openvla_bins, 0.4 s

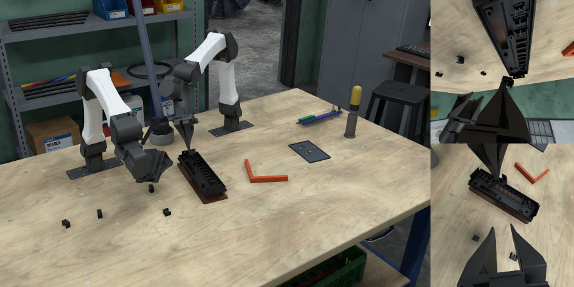R -154 60 1407, 50 45 74, 84 -6 -54, 32. L -90 10 1508, 12 97 -20, 98 -14 -10, 0. Camera 853, 0 -88 -48

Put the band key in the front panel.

100 157 153 83 73 159 110 151 158 105 171 77 116 0
